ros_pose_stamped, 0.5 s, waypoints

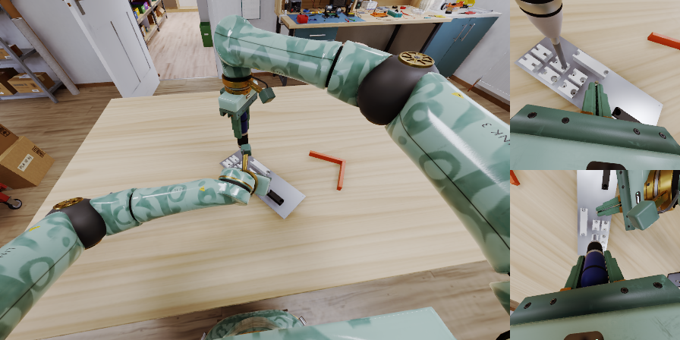R 598 -22 187, 0 0 -100, -83 55 -1, 33. L 531 -60 42, 62 -33 -71, -47 -88 0, 2. Base. Camera 180 -9 519, 62 -8 -78, -12 -99 0
right_pose: {position: {x: 0.5984, y: -0.0215, z: 0.1867}, orientation: {x: -0.473, y: 0.881, z: -0.003, w: 0.001}}
right_gripper: {position: 0.0330}
left_pose: {position: {x: 0.5309, y: -0.0603, z: 0.0421}, orientation: {x: 0.896, y: -0.224, z: 0.371, w: 0.093}}
left_gripper: {position: 0.0018}
base: {forward: 0.0000, left: 0.0000, turn_left: 0.000}

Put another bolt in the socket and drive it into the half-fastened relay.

right_pose: {position: {x: 0.5986, y: -0.0204, z: 0.2009}, orientation: {x: -0.473, y: 0.881, z: -0.003, w: 0.001}}
right_gripper: {position: 0.0230}
left_pose: {position: {x: 0.5305, y: -0.0603, z: 0.0425}, orientation: {x: 0.896, y: -0.224, z: 0.371, w: 0.093}}
left_gripper: {position: 0.0000}
base: {forward: 0.0000, left: 0.0002, turn_left: 0.000}
